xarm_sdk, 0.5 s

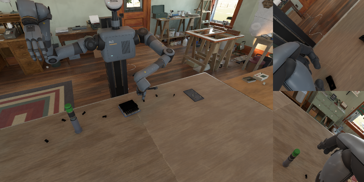R 375 -476 467, 0 0 -100, 100 0 0, 96, tips 17 -13 122, 29 106 123, 6 107 125, -18 107 121. L 424 65 30, -1 0 -100, 98 -20 -1, 11, tips 17 -27 107, 26 -65 109, 6 -44 75, -13 -40 67. Base. Camera 1181 -288 722, -74 30 -60, 38 92 -2
right.set_servo_cartesian([375.2, -476.0, 466.9, -179.8, 0.1, 89.8])
right.set_gripper_position(850)
right.move_thumb(16.8, -12.7, 122.0)
right.move_index(29.1, 106.0, 123.5)
right.move_middle(5.6, 106.9, 124.6)
right.move_ring(-18.0, 106.8, 121.1)
left.set_servo_cartesian([424.3, 64.9, 29.8, -179.3, 0.3, 78.6])
left.set_gripper_position(97)
left.move_thumb(17.3, -27.3, 107.5)
left.move_index(25.7, -65.4, 108.5)
left.move_middle(5.6, -44.1, 75.1)
left.move_ring(-13.1, -40.0, 66.6)
base.move(0.0, 0.0, 0.0)

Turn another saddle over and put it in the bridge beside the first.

right.set_servo_cartesian([375.2, -475.6, 467.2, -179.8, 0.1, 89.8])
right.move_thumb(16.8, -12.6, 122.0)
right.move_index(29.1, 105.9, 123.5)
left.set_servo_cartesian([423.6, 64.9, 27.5, -179.6, 0.2, 77.8])
left.move_thumb(17.4, -27.2, 107.6)
left.move_index(25.9, -65.4, 108.5)
left.move_middle(5.6, -44.1, 75.2)
left.move_ring(-13.3, -40.1, 65.8)
base.move(0.1, 0.0, 0.0)
